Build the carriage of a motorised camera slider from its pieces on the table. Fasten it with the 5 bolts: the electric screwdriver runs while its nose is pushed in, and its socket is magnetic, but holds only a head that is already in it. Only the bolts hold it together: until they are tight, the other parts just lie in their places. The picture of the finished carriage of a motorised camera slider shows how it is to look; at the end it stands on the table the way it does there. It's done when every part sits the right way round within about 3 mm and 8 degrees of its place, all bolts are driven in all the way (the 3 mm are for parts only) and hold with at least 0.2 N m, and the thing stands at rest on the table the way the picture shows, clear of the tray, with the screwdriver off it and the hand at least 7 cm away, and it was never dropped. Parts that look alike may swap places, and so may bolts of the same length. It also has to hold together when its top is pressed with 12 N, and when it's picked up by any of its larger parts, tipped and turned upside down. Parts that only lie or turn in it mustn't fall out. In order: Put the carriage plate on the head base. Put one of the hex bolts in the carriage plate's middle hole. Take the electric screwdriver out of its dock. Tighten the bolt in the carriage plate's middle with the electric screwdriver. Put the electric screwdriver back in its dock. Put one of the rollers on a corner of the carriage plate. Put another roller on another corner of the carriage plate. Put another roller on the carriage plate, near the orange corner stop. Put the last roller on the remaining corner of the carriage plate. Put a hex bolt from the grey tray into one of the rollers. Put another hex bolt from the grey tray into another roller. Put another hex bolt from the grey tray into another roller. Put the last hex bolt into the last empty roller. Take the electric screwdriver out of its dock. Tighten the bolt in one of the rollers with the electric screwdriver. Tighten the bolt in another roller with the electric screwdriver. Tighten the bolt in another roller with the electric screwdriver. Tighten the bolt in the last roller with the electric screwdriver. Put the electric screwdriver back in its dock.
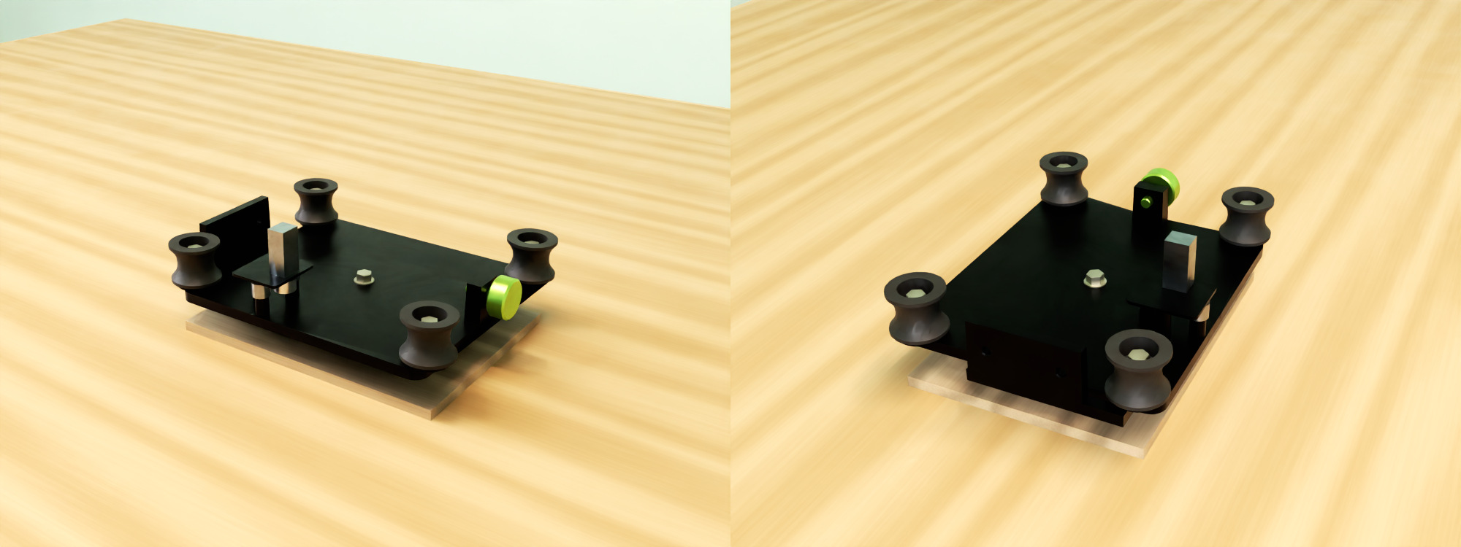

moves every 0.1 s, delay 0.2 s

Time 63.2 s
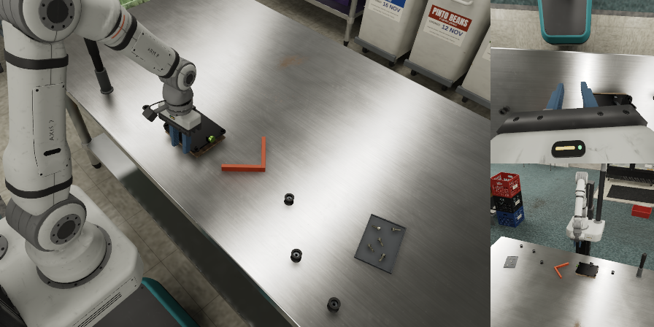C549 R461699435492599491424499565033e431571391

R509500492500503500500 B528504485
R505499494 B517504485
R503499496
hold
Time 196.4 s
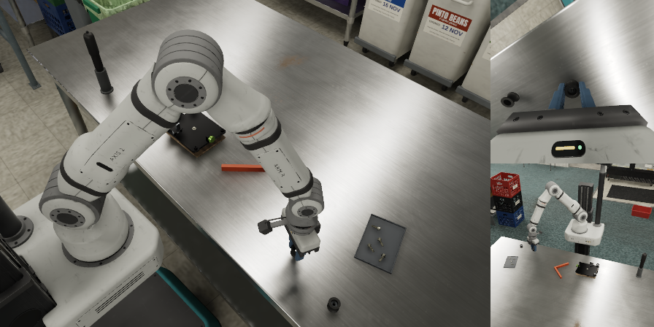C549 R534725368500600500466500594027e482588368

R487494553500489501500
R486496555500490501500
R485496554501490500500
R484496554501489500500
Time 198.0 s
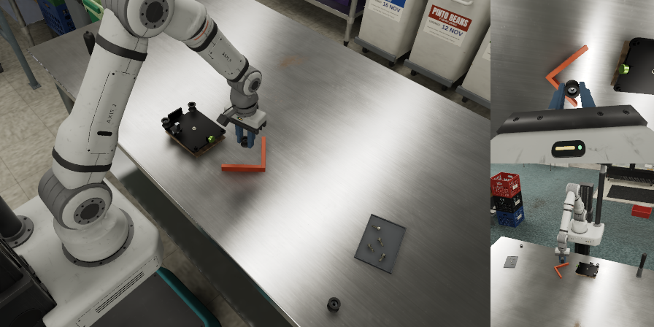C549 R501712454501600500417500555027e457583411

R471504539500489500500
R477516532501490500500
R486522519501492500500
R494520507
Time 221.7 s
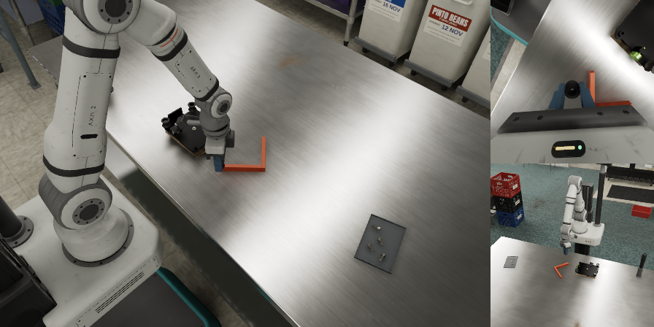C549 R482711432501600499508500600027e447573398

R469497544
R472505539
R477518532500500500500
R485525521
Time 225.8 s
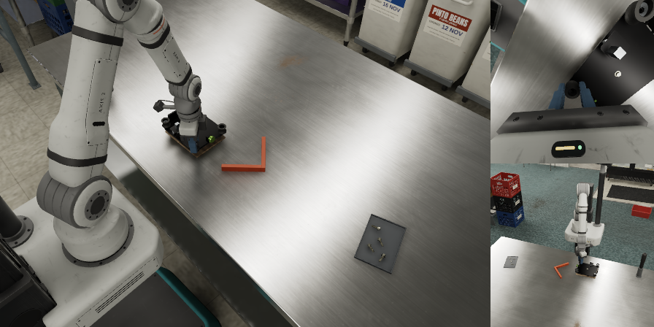C549 R465723456501600499508500600027e444581418

hold
hold
hold
hold
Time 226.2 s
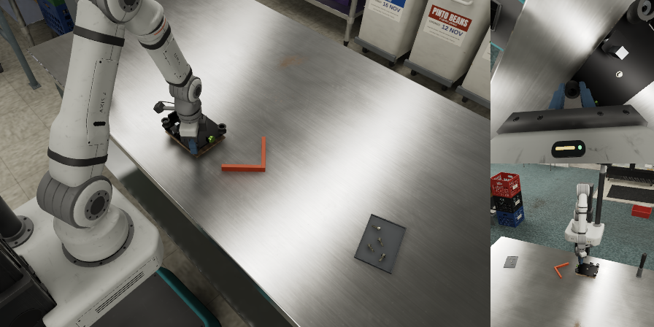C549 R465724455501600500508500600027e444582419

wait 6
R500500500500500500514
R500500500500500500509
hold
hold
hold
hold
hold
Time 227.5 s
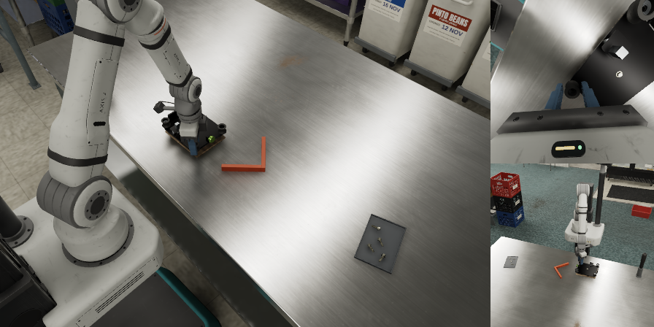C549 R465724455501600500508500600036e444582419

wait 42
R500498500
R500489500
R502479500500500500478
R508469496501504500500
R517467490500509500500
R530479480500511500500
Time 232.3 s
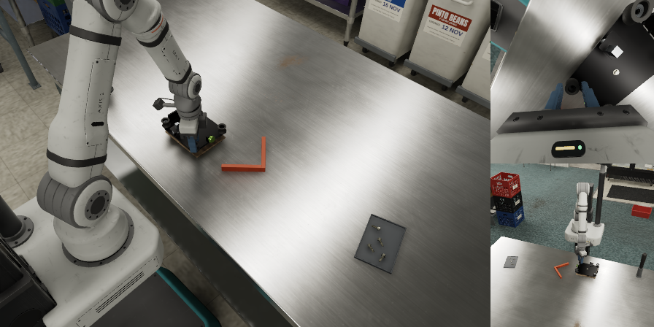C549 R466718455501600500508500600031e442578413

R541494473500511500500
R547503469500511500500
R548503469500511500500
R546503468499511500500
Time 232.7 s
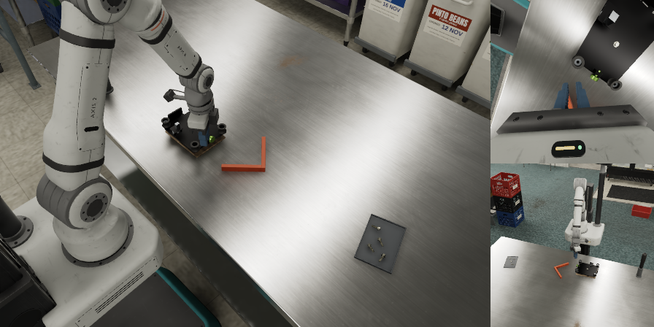C549 R477711448500600500521500598014e445575406

R545503468499510499500
R545502468500510499500
R546501468500511499500
R547502469499511500500
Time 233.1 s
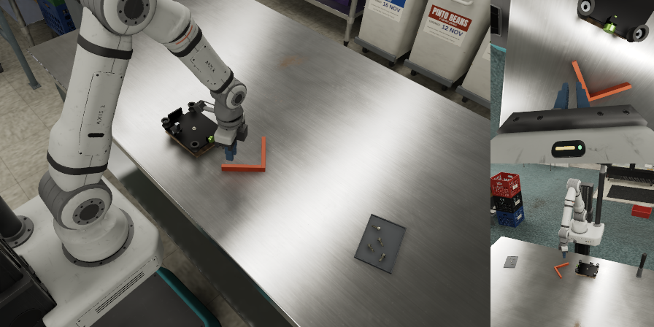C549 R496712434500600500536500593014e455577400

R547503470499510500500
R547503469500510499500
R547503468500511499500
R548503468499511500500
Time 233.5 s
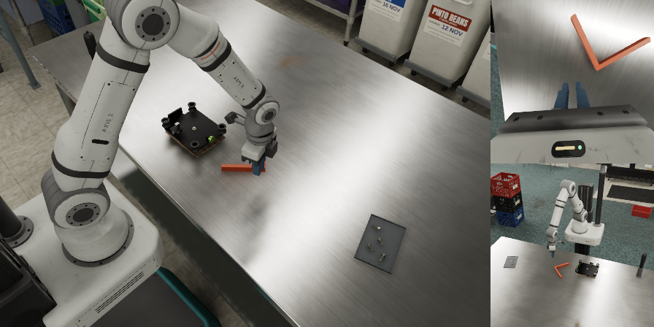C549 R515713421500600500550500587014e465580394

R548503468499510500500
R548502468500510499500
R547502467500511499500
R546502468499511500500
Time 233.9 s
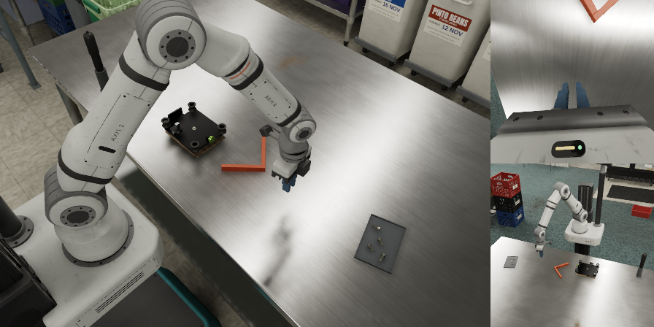C549 R535714407499600500563501578014e476586388

R546503470499510500500
R545502470500510499500
R545502470500511499500
R546501470500511499500
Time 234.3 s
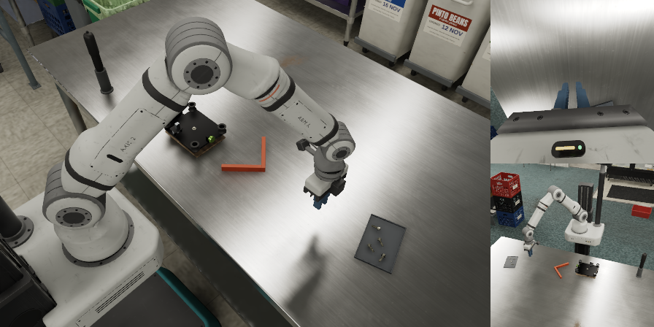C549 R554715394499600500574501567014e487593382

R546503471500511500500
R539512476500511500500
R528522482499510499500
R515524491499507499500
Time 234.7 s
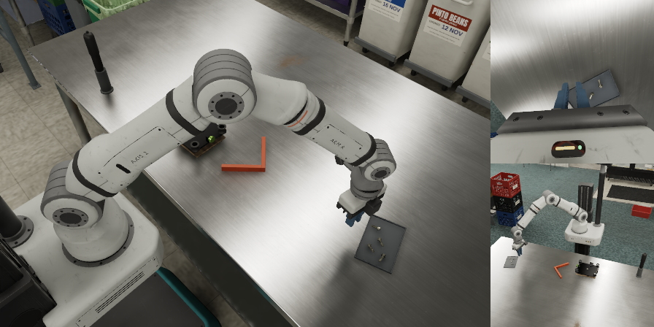C549 R573716381499600500584500555014e497604375

R505519497
R500511500
hold
R500500500
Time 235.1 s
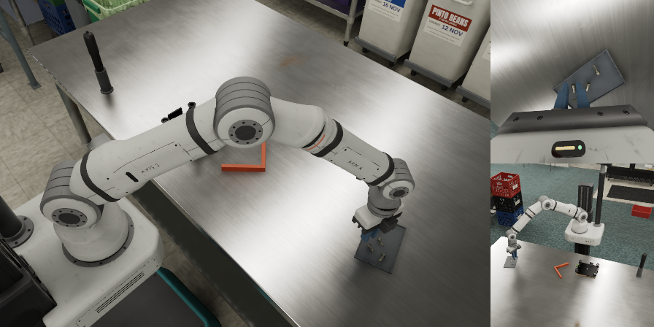C549 R581725376500600499589501546014e504615373

hold
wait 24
R500501500
R500503500
R501504500
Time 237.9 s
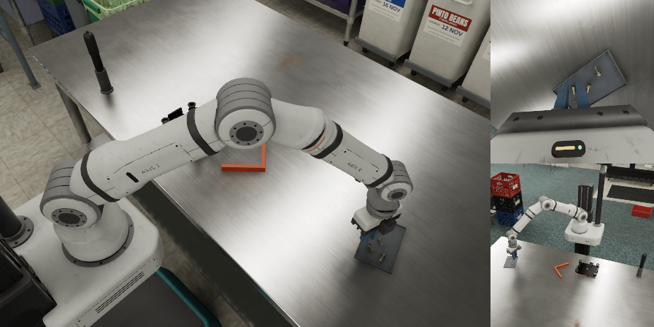C549 R581725376500600499589500546014e504614373

R501504500
R500504500
R500505501
R500505501
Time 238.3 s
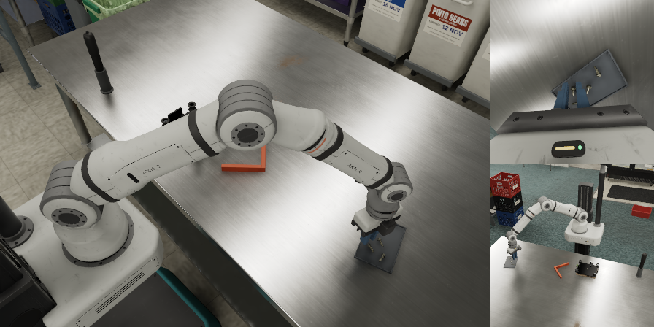C549 R581727376500600499589500546014e504616373

R500505500
R500504500
R500504500
hold
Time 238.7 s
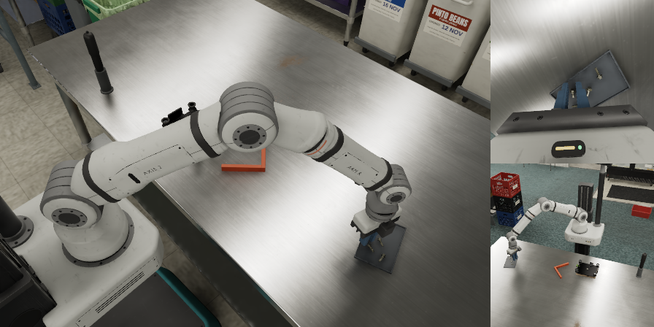C549 R581729376500600499589500546014e505617373

R500502500
hold
hold
hold
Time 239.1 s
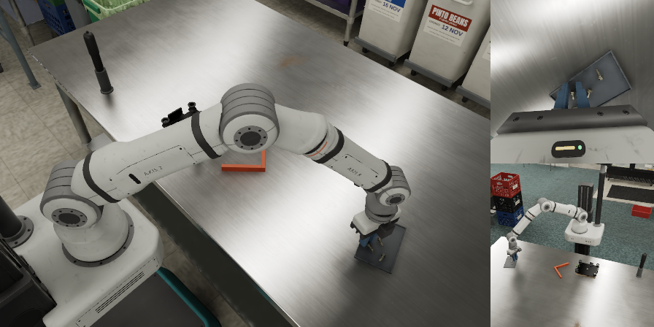C549 R581730376500600499589500546014e505618373

hold
hold
hold
hold
hold
hold
hold
hold
hold
hold
hold
hold
R500500499
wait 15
R500500500500500500486
hold
hold
hold
hold
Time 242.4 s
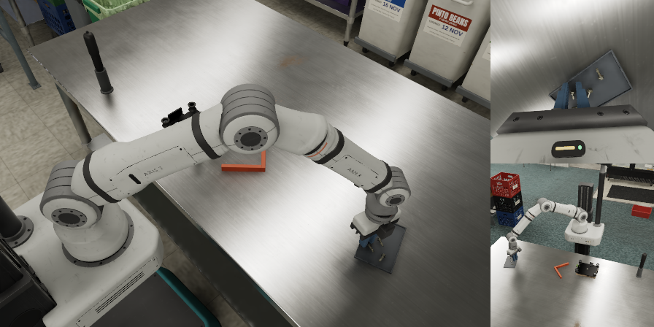C549 R581730376500600499589500546013e505618373

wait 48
R500498500
R500488500500498501500
R498478501498493502500
R491472507495483505500
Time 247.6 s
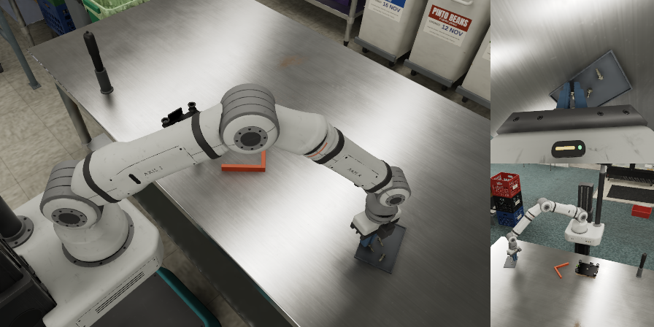C549 R581730376500600499589501546008e505618373

R483473516493474507500
R472481526491469509500
R463488532491468510500
R459493535490467510500
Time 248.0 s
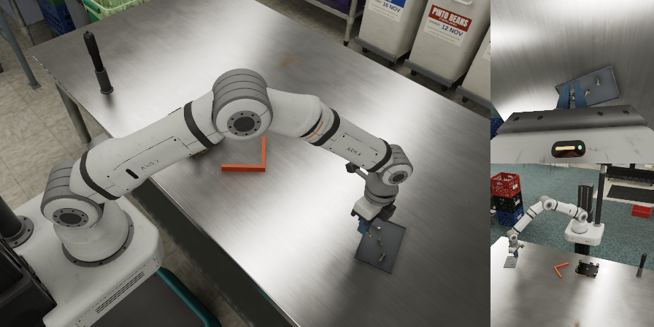C549 R577719380494599491572511568008e502612376

R460494536490468509500
R460495536490468509500
R461495536490469509500
R460495536490469509500
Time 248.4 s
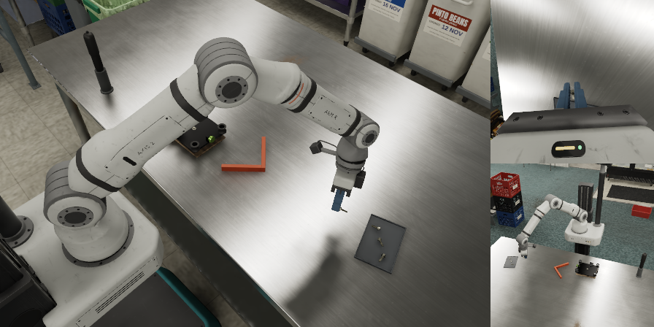C549 R558716397489595470525531592008e493604393

R459496536490469508500
R460496534489469508500
R461495533489470508500
R462495533489470508500
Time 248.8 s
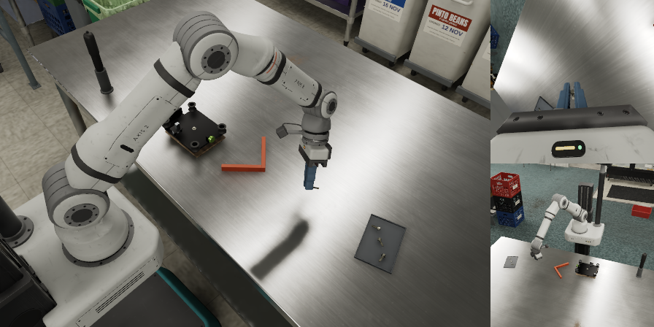C549 R541714412496588453479545586008e484600407

R460495532488471508500
R460495532487471507500
R460494532487471506500
R460494532487471506500
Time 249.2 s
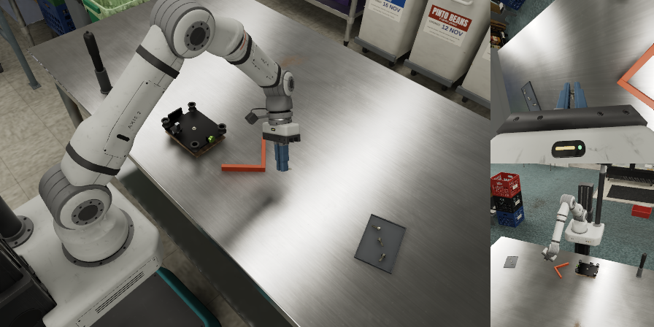C549 R527713424508580441444553564008e475598416

R460494532486471506500
R459495532486471505500
R457496531486471505500
R456495530485472504500
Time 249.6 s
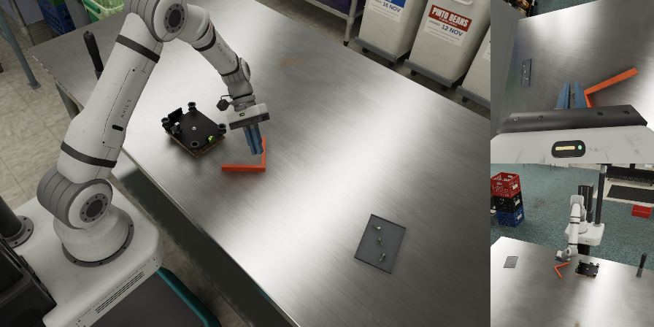C549 R511710438529569434420556523008e462597428

R456494530484472503500
R455494529484472502500
R454494528484472502500
R454494528484472501500
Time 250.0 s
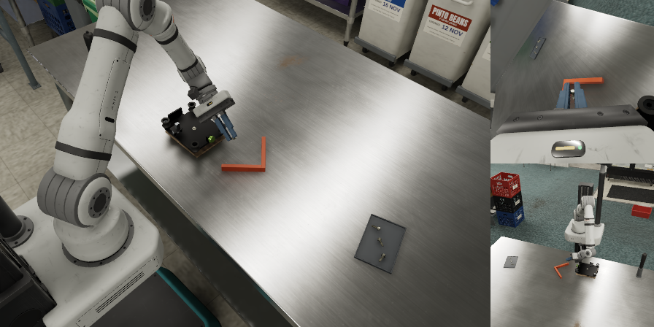C549 R493708451553557437417551476008e445598438

R454494528484472500500
R453493527483472499500
R452492527483472498500
R452491528483473497500
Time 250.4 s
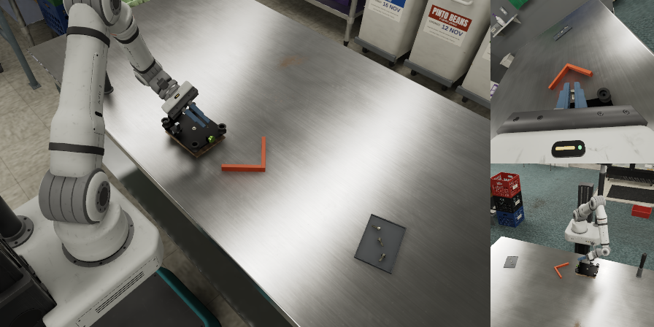C549 R471705465578542454439537430008e422599445

R452491528483473496500
R453494526483472495500
R455499523483473494500
R467510517485476493500
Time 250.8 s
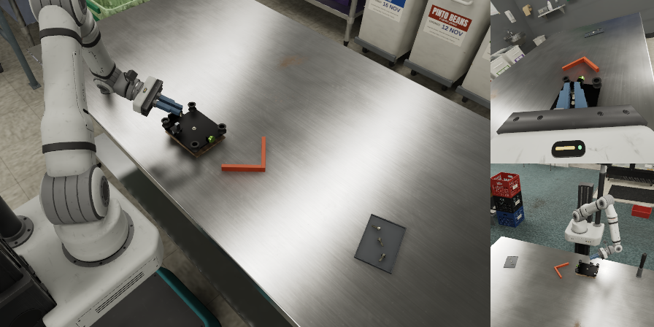C549 R451701477594529480474518405008e403602446

R482519512488479494500
R493521505493486496500
R498516501497494498500
R499508500
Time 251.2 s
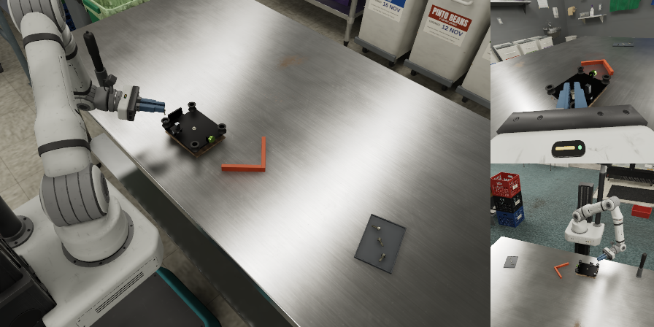C549 R442706483598521503503502400008e394607448

R500503500
hold
hold
hold
hold
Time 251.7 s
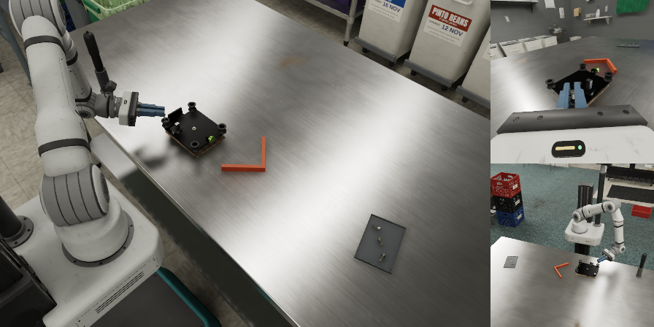C549 R441710483598520505505501400008e392610450

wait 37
R500501500
R500503500499499500500
R500505500
R500505499
R500505500
R500504500
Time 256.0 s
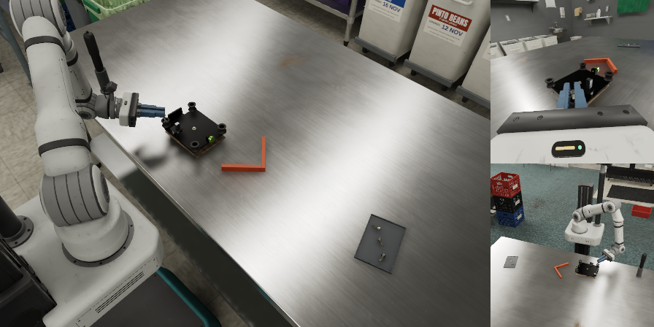C549 R441711483598520506506500400008e392611451

R500504500
R500503500
R500503500
R500502500
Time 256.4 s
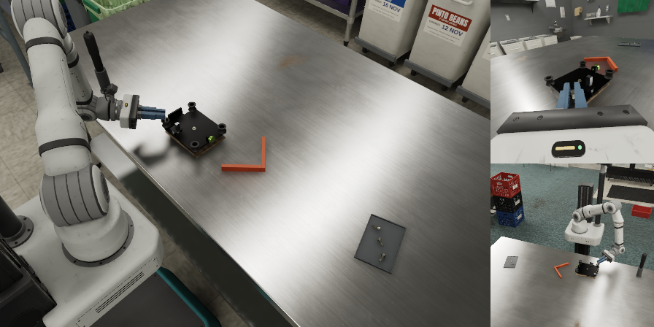C549 R441713483598520506506500400008e392613451

R500502500
hold
R499500501
R499500500
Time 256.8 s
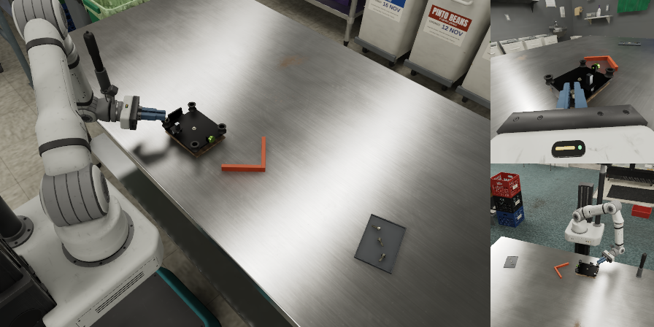C549 R441714483598520506506500400008e392614452

R499500499
R500500498
hold
R501500499
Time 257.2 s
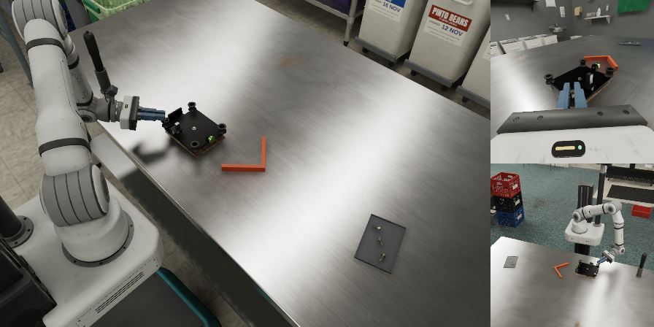C549 R441714483598520506506500400008e391614452

R502500500
R502500501
R500500502
R499500502
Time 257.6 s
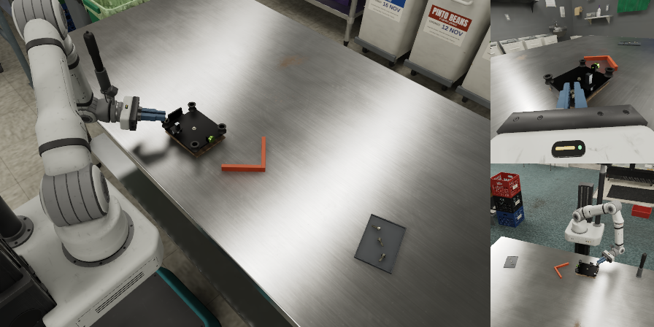C549 R441714482598520506506500400008e392614452

hold
R499500500
R500501499
R500502499
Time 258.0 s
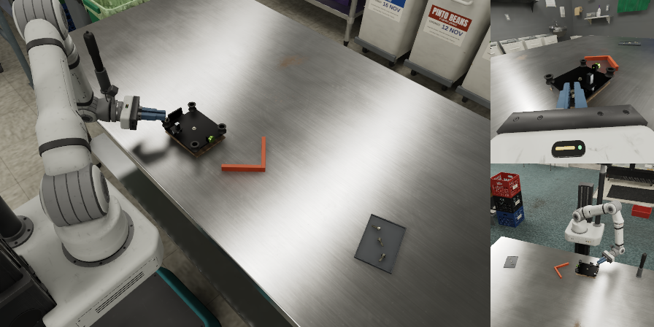C549 R441714483598520506506500400008e392614452

R501503499
hold
R500502500
R500502500
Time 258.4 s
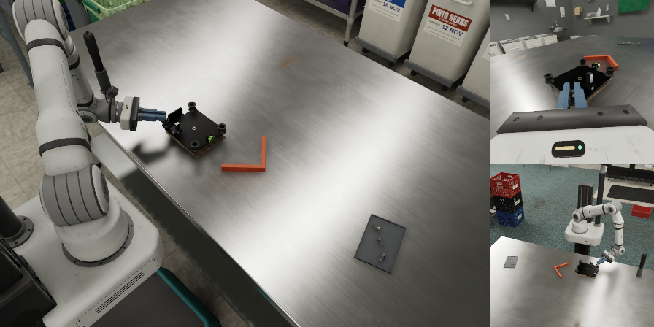C549 R441715483598520506506500400008e391615453

R499502500
R499502500
R500502500
hold
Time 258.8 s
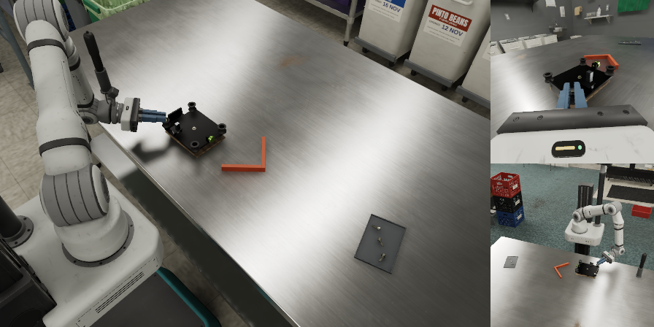C549 R441716483598520506506500400008e391615453

R500500500500500500500
hold
hold
hold
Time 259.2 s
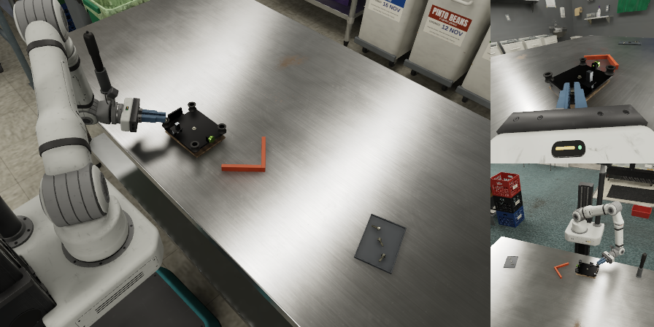C549 R441716483598519506506500400008e391616453

hold
hold
hold
hold
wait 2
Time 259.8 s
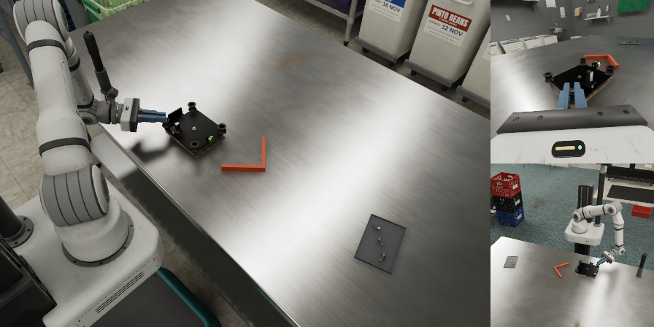C549 R441716483598519506506500400008e391616453

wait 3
R500500500500500501500
R500501500
hold
R501501500
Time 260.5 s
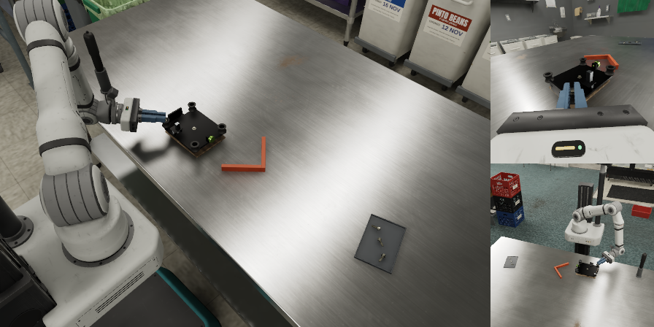C549 R441716483598520506506500400008e391615453

R501501501
hold
R501501501
hold
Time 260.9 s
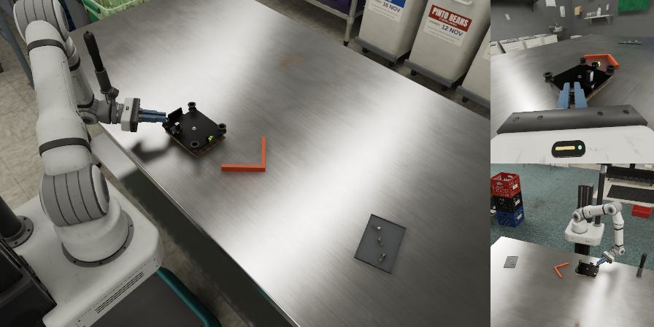C549 R441716483598520506506500400008e391615453

hold
hold
R501501500500500500500
hold
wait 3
